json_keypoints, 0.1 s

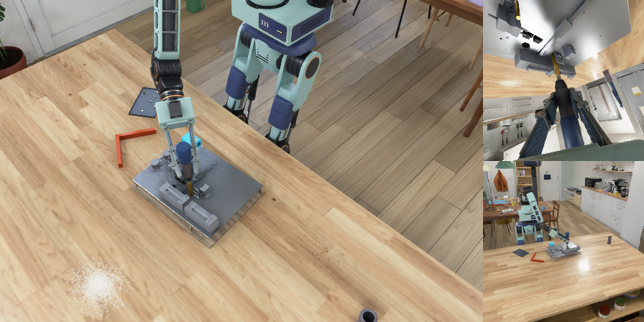R 631 296 921, 42 76 -49, -87 50 2, 29. Base. Camera 1014 911 1765, -45 -48 -75, -72 69 0
{"arm": {"points": [580.2, 204.6, 980.0, 652.4, 283.6, 920.4, 609.7, 308.0, 921.2]}, "base": [0.0, 0.0, 0.000]}

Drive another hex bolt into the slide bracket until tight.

{"arm": {"points": [580.0, 204.4, 980.9, 639.8, 290.5, 921.7, 622.0, 300.7, 922.0]}}
